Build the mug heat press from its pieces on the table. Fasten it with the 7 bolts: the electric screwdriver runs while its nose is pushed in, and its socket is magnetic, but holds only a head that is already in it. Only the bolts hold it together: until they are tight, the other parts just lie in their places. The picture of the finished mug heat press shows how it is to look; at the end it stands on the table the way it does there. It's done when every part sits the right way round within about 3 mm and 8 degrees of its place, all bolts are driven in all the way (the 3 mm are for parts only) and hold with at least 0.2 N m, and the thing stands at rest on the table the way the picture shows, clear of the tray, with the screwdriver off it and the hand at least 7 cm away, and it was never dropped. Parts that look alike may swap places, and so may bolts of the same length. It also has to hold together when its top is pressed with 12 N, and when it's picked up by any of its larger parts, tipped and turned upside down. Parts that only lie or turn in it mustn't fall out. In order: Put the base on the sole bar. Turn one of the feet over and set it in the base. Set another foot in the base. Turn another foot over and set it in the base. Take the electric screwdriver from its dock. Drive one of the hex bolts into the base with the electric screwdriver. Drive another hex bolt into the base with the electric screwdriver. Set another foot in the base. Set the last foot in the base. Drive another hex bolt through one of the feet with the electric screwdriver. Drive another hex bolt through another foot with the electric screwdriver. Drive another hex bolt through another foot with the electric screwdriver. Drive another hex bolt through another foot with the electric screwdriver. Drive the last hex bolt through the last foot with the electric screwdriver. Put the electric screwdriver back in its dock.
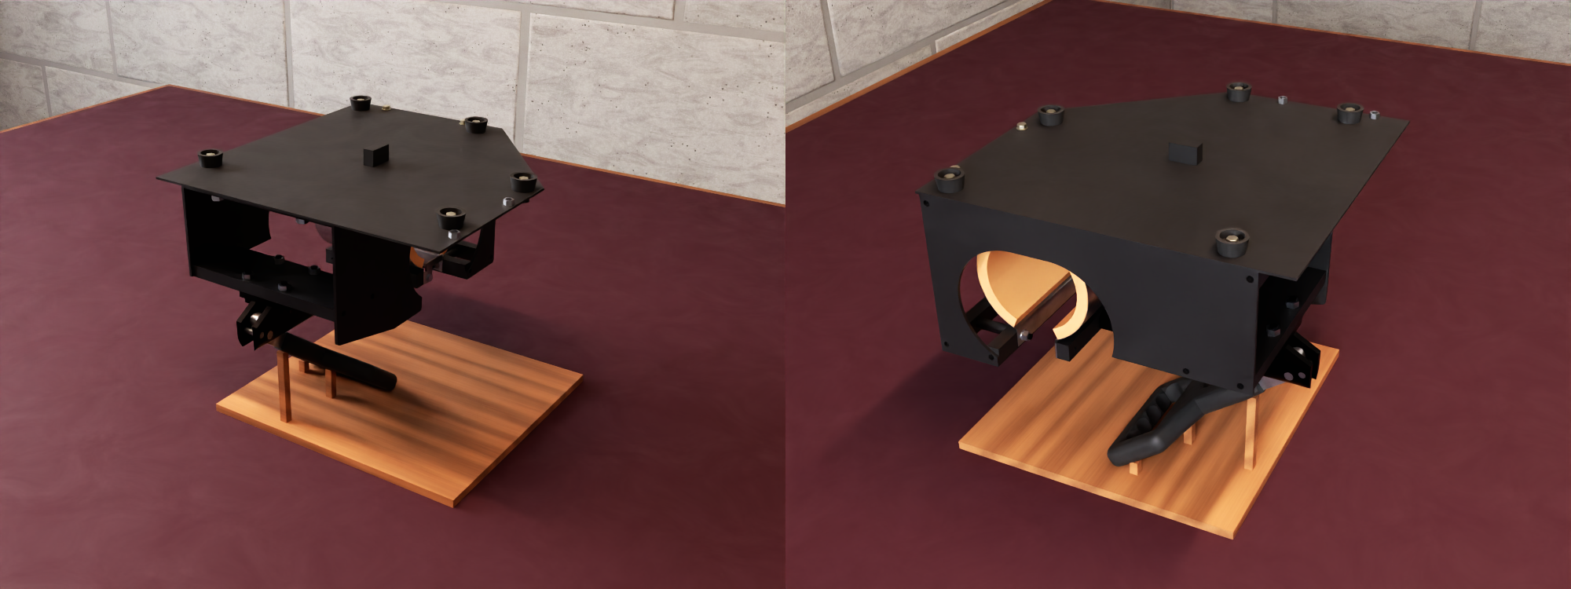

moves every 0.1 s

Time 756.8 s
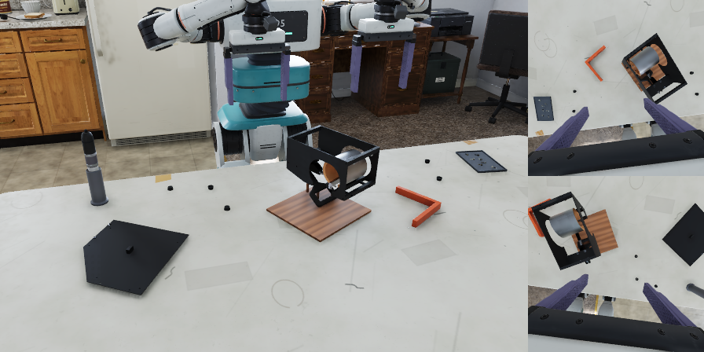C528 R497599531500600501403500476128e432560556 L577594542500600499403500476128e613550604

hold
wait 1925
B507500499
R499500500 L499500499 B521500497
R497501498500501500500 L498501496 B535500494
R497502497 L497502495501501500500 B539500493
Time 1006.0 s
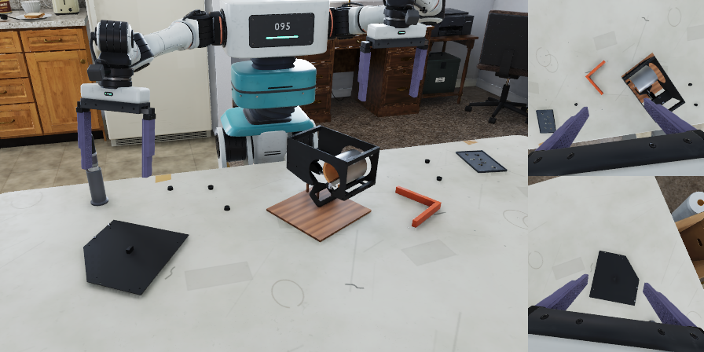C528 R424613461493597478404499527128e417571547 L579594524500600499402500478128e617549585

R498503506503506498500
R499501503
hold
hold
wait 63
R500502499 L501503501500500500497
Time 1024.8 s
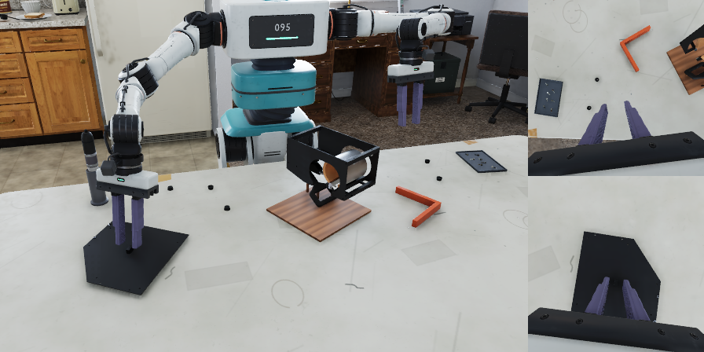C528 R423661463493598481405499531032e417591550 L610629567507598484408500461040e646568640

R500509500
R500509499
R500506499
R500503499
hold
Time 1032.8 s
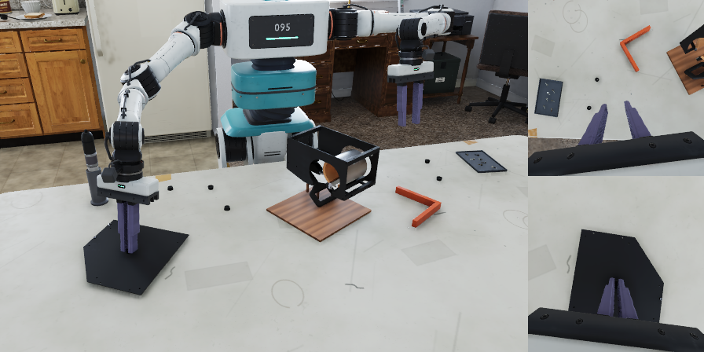C528 R423665462493598481405499531008e419592550 L610629567507598484408500461040e646568640

R501497500 L500498500
R501491500e501490499 L500492500e500491501
R499482500e501481499 L501483500e500482501
R499474499e501475499 L501477501e500475501
R500471500e500473500 L500475501e500473501
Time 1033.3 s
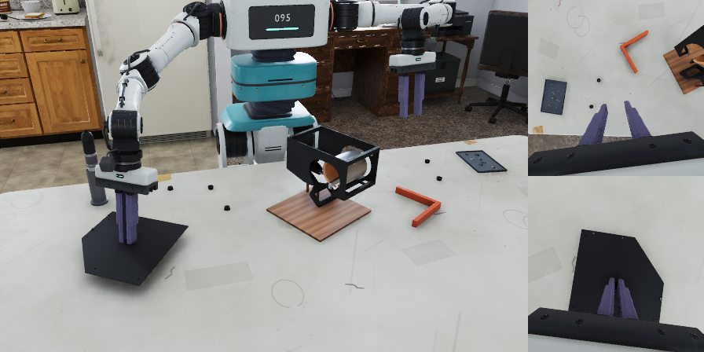C528 R423657462493598481405499531008e419586549 L610620567507598483408500461040e646561640

R500470500e500473500 L500475500e500474501
R499475501e500477500 L500478500e500478500
R500482501e501483500 L500484501e500484500
R500491500 L500493501
R500497500
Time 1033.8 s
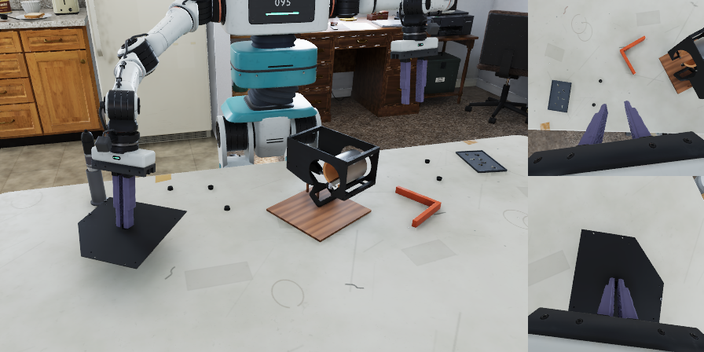C528 R423648462493598481405499531008e420575550 L610612567507598484408500461040e646550640

hold
hold
hold
L500499500
hold
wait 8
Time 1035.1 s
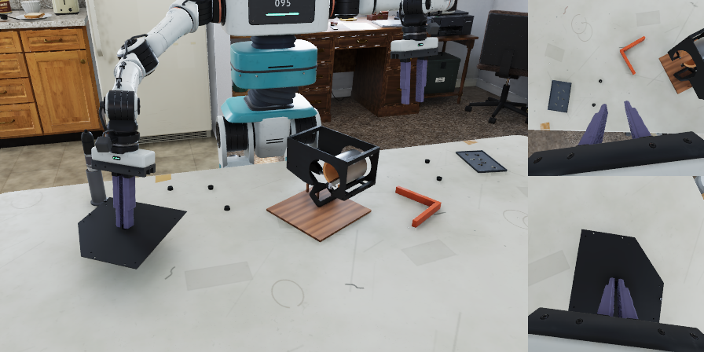C528 R423648462493598481405499531008e419576550 L610612567507598484408500461040e646551640

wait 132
R500497500
R496492501
R493486502500499500500
R495476505
R502469509500498500500
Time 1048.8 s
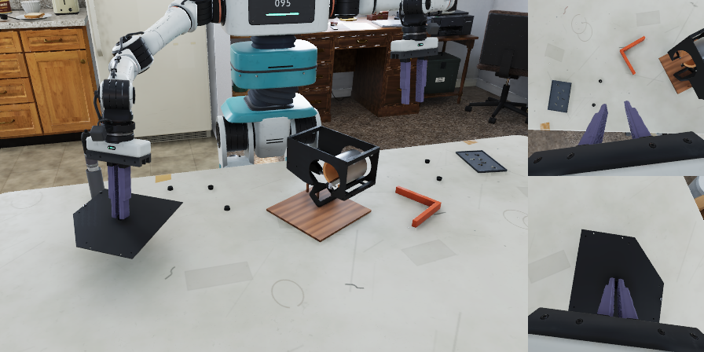C528 R421640464493598481405499530008e416574551 L610612567507598484408500461040e646551640

R513467514500497500500
R521470517500496500500e483492508
R527473517500495500500
R530476516500494500500
R533477516500493500500
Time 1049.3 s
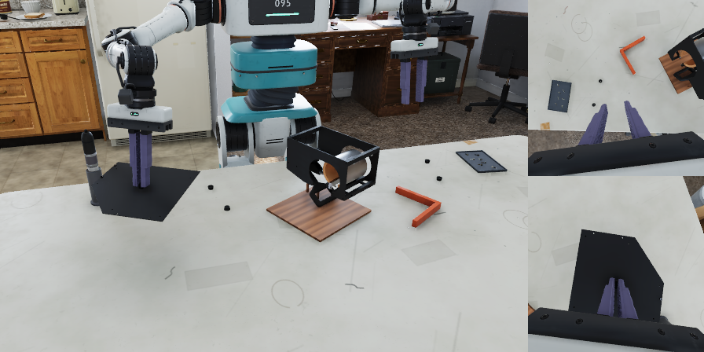C528 R434626472494598480402498521008e408571554 L610612567507598484408500461040e646551640

R535478517500492499500
R535480517500490499500
R535481516501489499500
R536482516501489500500
R536483516500488500500e506495495
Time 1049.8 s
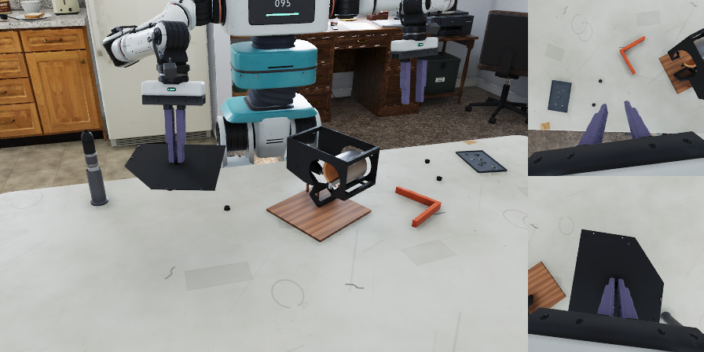C528 R454616481498598480400498501008e410569553 L610612567507598484408500461040e646551640

R534483516500487499500
R533483517500487499500
R535484517500486500500
R536485516500486500500
R535487516500487500500
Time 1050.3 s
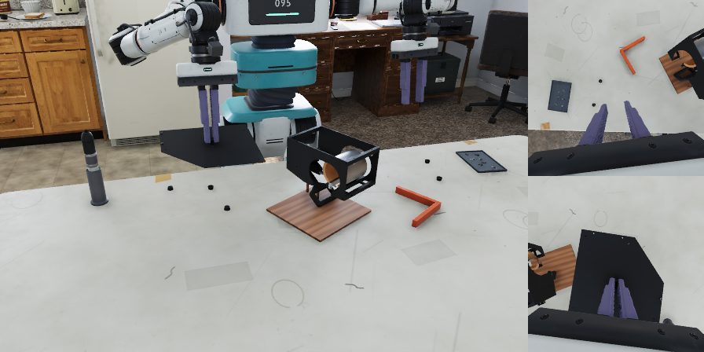C528 R473608490504598481403499475008e415568550 L610612567507598484408500461040e646551640

R534489516500487499500
R534489515500487499500
R535489515500488499500e517495491
R537489515500488500500
R538490515500489500500e520489491
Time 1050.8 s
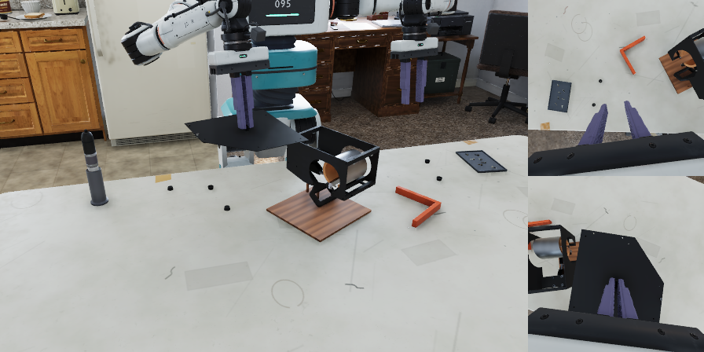C528 R493603499509598482412499453008e424566545 L610612567507598484408500461040e646551640

R538491515500490499500e519486492
R537493515500491499500
R537495515500492500500
R538496514500493500500
R539499515499494499500
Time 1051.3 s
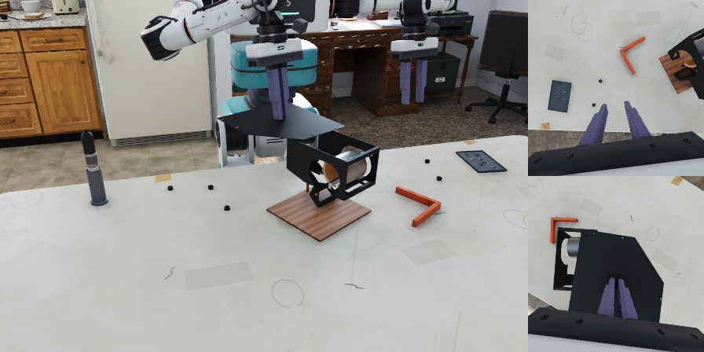C528 R514601507511598484420499439008e438562541 L610612567507598484408500461040e646550640

R539502515499494499500
R538505514500495499500e528498497
R537507512500496499500
R532513510500497500500
R526519508500498500500
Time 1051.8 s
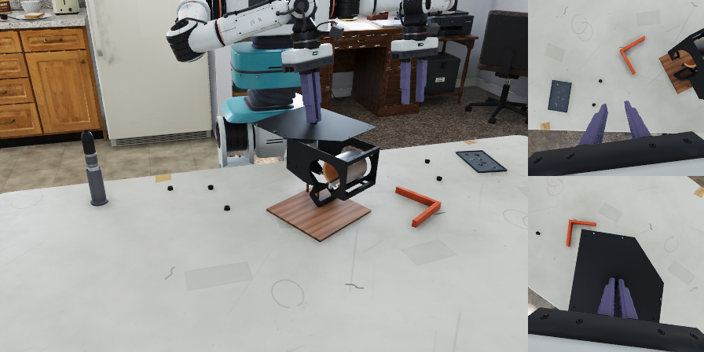C528 R532605513513598485425499434008e454563540 L610612567507598484408500461040e646551640

R515520505 L500500500
R506517501500499499500
R501514500
R500510500
R500504501
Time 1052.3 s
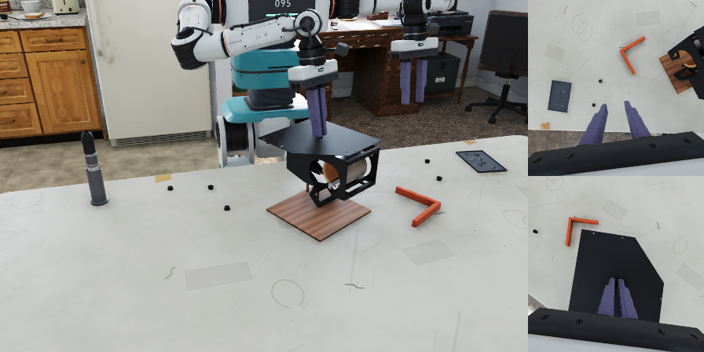C528 R536616514513598485426500433008e456568541 L610612567507598484408500461040e646551640

hold
hold
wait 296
R500499500
R500501500
R499502500
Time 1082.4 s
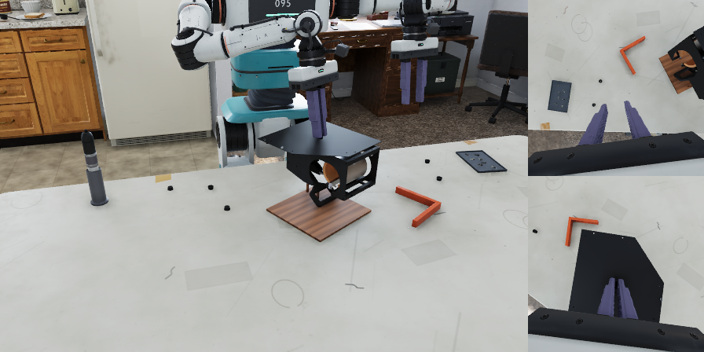C528 R536616514513598485426500433008e456568541 L610612567507598484408500461040e646551640

R499501499
R499500499
R499501500
R500502500
R500502500
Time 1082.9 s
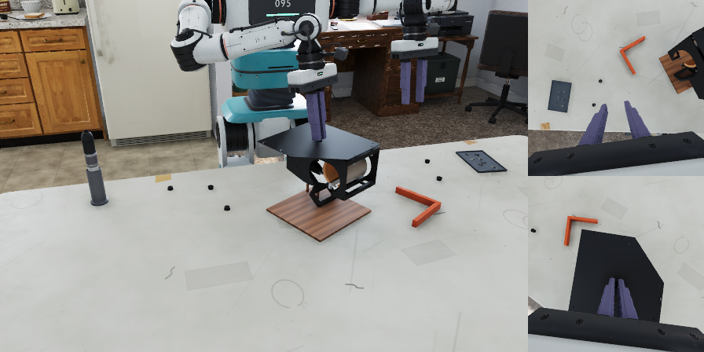C528 R536618513513598485426500433008e456569541 L610612567507598484408500461040e646551640

R500501500
R500501500
hold
R500500501
R500500501
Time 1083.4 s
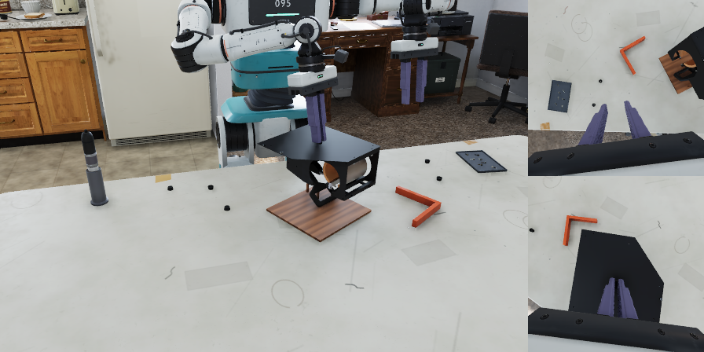C528 R536619513513598485426500433008e456570541 L610612567507598484408500461040e646551640

R499500501
R499500500
hold
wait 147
R500498500
R500496501
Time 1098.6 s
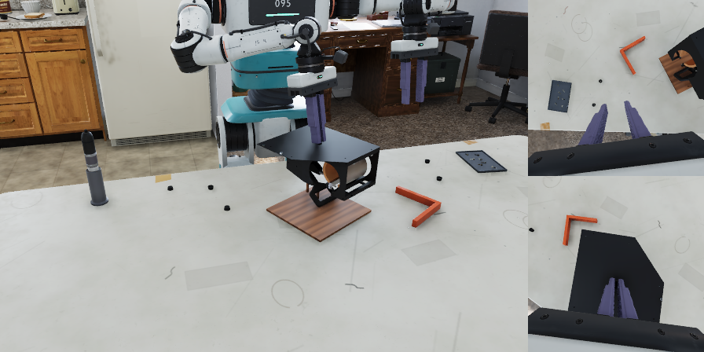C528 R536619513513598485426500433008e455570541 L610612567507598484408500461040e646551640

R500495501
R501496501
R501497501
R501498501
R501498501500501500500
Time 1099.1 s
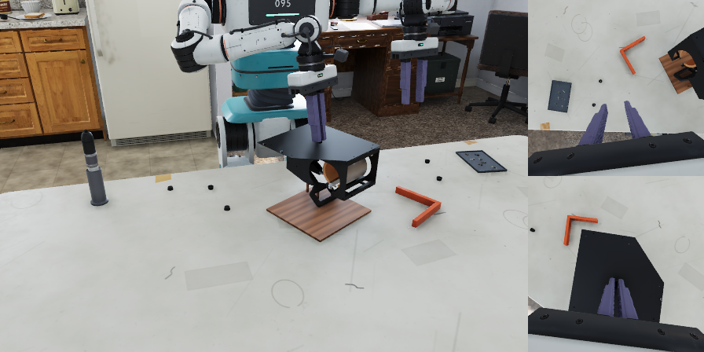C528 R536619514513598485426500433008e456570541 L610612567507598484408500461040e646551640

R500500501
R500501500
R500501500
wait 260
R500500500500500500518
hold
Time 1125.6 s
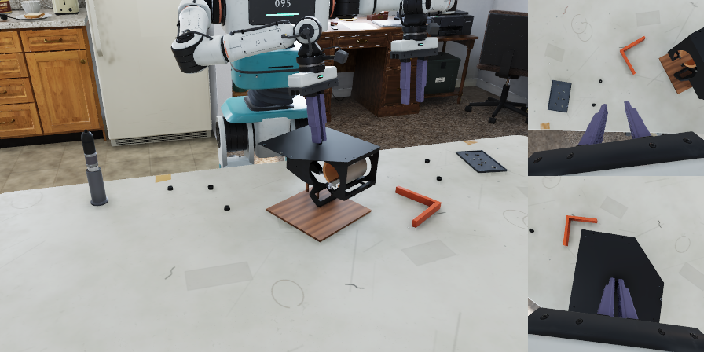C528 R536619514513598485426500433008e456570541 L610612567507598484408500461040e646551640

hold
hold
hold
hold
R500499500
R499494500
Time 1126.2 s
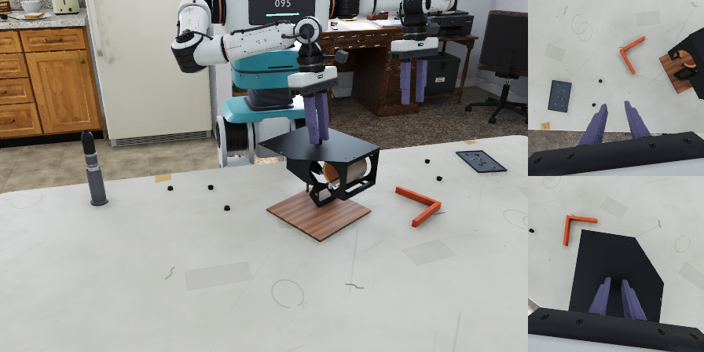C528 R536619514513598485425500433026e456570541 L610612567507598484408500461040e646551640

R499489500
R499485500
R496482501
R488479503500500501500
R477479504501500501500
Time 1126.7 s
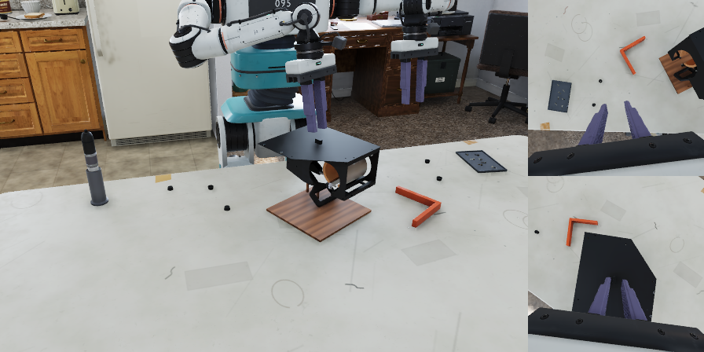C528 R534610514513598485426499433026e454566540 L610612567507598484408500461040e646551640

R465482505502500501500e471490498
R455487507502500502500e460485500 Le500498501
R449493510503500503500e455487504
R448497512504500503500e455490507
R448503512505499504500e456490510
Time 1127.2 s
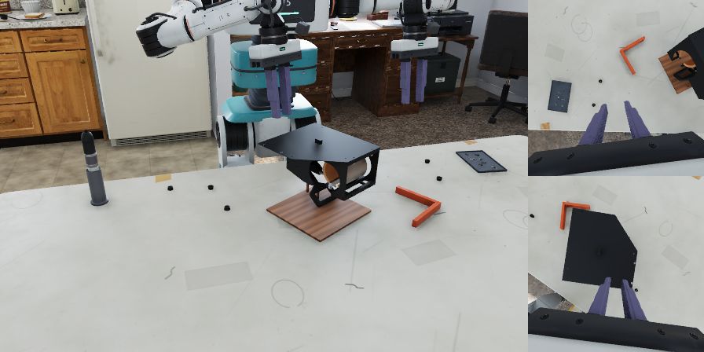C528 R509604519510599488426500433026e433560542 L610612567507598483408500461040e646550640

R449506512506499505500
R449510513508500507500
R449516514509500509500e470495513
R450517512511500510500e475491511
R452519511513500511500e483491508 Le500503501
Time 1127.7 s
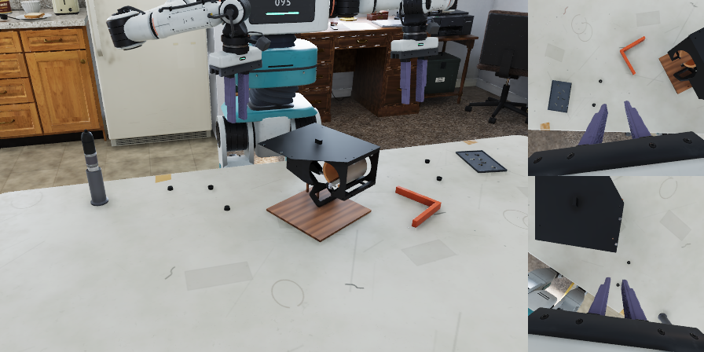C528 R481610526497600503426500433026e414557549 L610612567507598483408500461040e646551640

R453524511515499514500e491493505
R455527512516499516504e499490500 Le500498501
R457530514518499517500e508490495
R460529513519499518500e516493491 Le500503501
R461531512520499519497e526496487
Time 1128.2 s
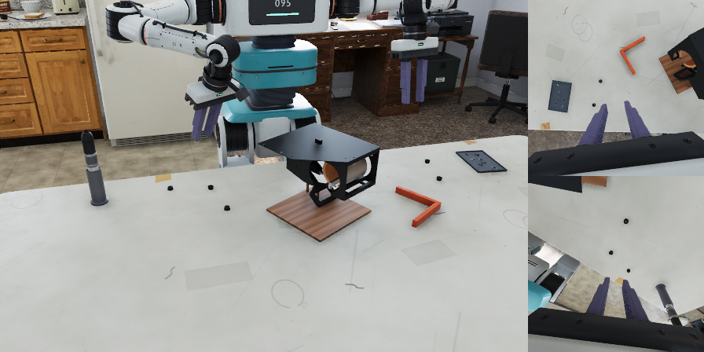C528 R457625533468588534427501431030e415553548 L610612567507598483408500461040e646550640

R461534512520499520500e531507486 Le500503500
R463536511518499518500
R465538510516499516500
R469540509513499513500
R475541508509499510500e525535500
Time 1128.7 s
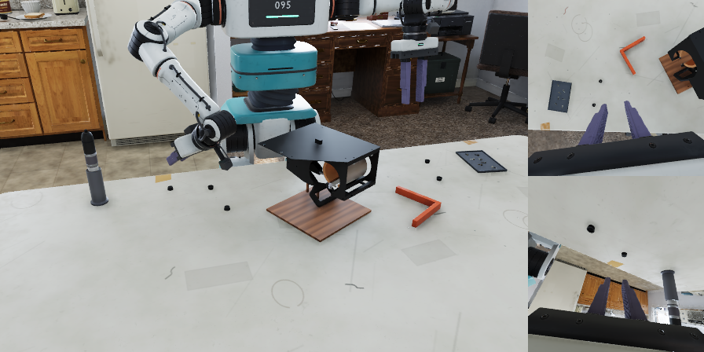C528 R437646539444558560428501431027e430566543 L610612567507598483408500461040e646550640

R483537504505499507500 Le500500501
R491532501502499503500e518525503
R495524501501499501500 Le500504501
R498514500e508508502
Le500503500
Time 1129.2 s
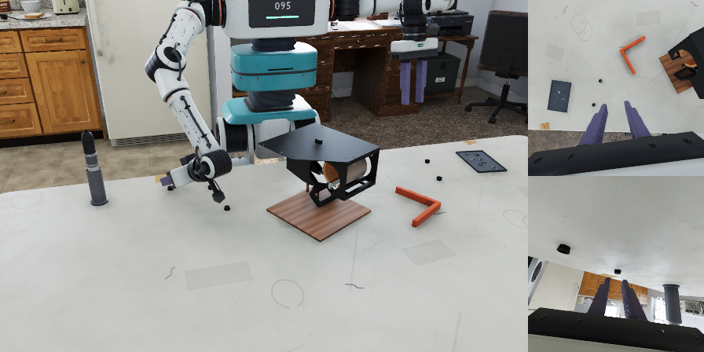C528 R432661540440549563428501430027e438579544 L610612567507598484408500461040e646550640

Re502498500
Le500504501
Re503499500
Re504499501
Le500499500
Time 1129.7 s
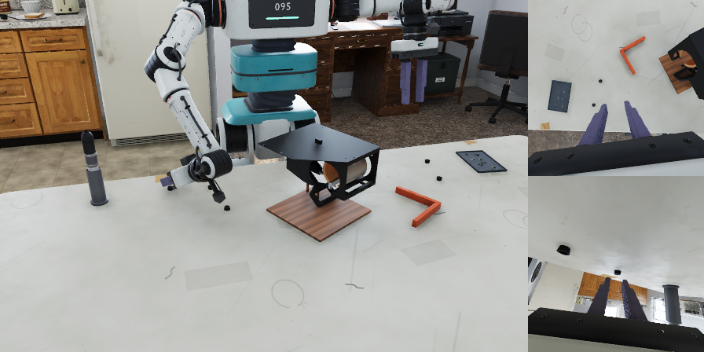C528 R432661540440550562428501430027e438578544 L610612567507598483408500461040e646549640

Re503501501
Le500504501
Re503499500
Le500504500
Re504499500
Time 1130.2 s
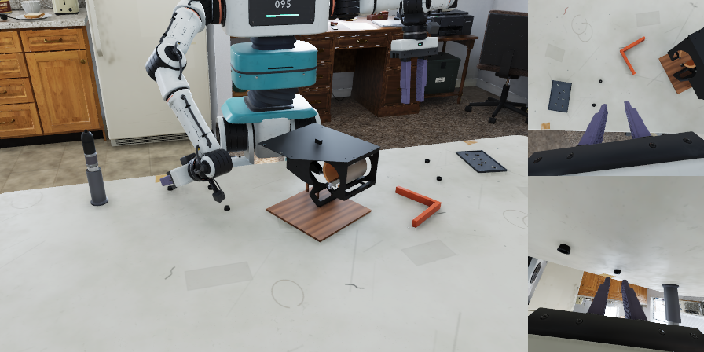C528 R432661540440550562428500430027e438578544 L610612567507598483408500461040e646549640

Re504500501
R500499499 Le500499501
Re503500501
Le500505501
Re503498500
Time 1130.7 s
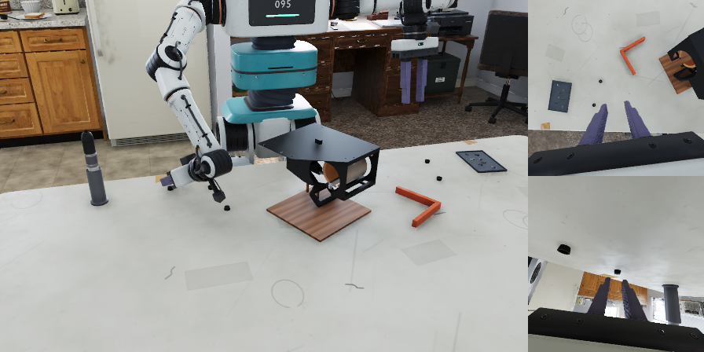C528 R432661540440550562428501430027e438578544 L610611567507598483408500461040e646549640

Le500504500
Re503499501
Le500504501
Re503499500
Le500504500
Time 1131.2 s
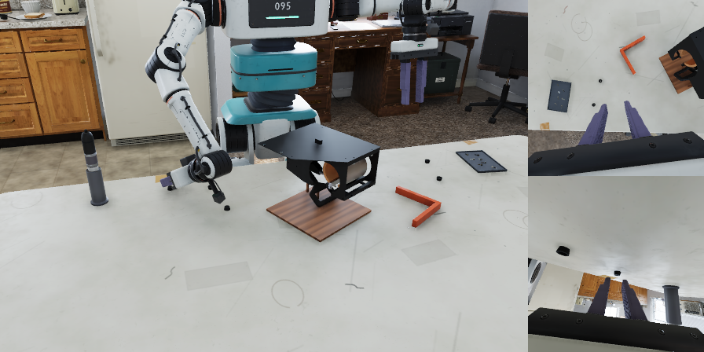C528 R432662540440550562428501430027e438579544 L610612567507598484408500461040e646550640

Re503498501
Le500504501
Re503499501
Le500504500
Re503498500
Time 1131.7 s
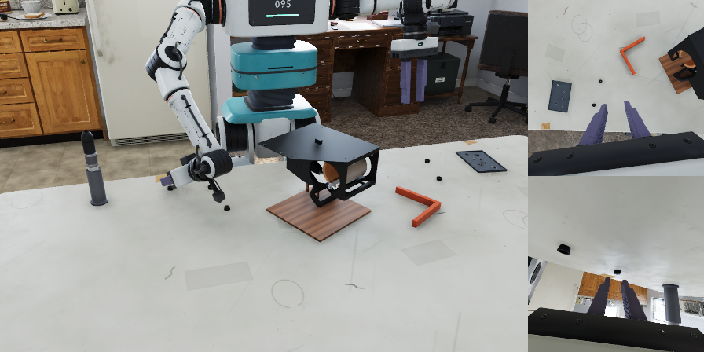C528 R432661540440550562428500430027e438579544 L610612567507598483408500461040e646550640

Le500504501
Re503499501
Le500504500
Re503498501
Le500504501
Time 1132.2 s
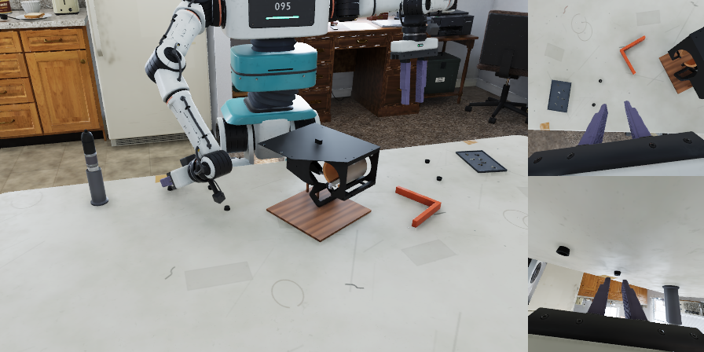C528 R432662540440550562428501430027e438579544 L610612567507598484408500461040e646550640

Re503499501
Le500504500
Re503498500
hold
hold
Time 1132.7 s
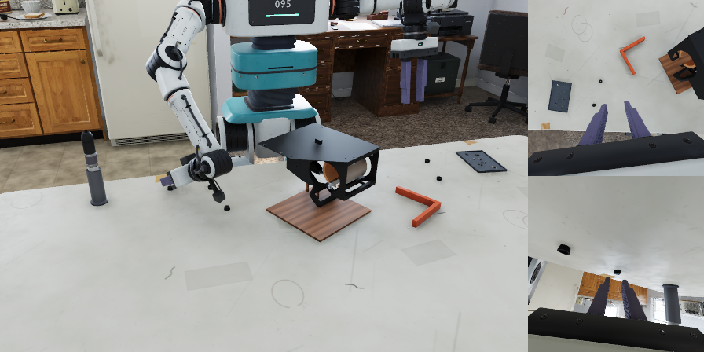C528 R432661540440550562428501430027e439578544 L610612567507598483408500461040e646548640

hold
hold
hold
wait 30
R500501500
R500504500
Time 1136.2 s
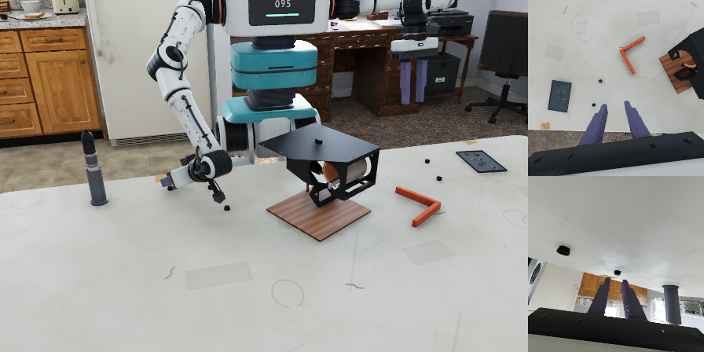C528 R432662540440550562428501430027e439578544 L610612567507598483408500461040e646549640

R500506501500500501500
R499505501
R499505501
R499506500
R500506500
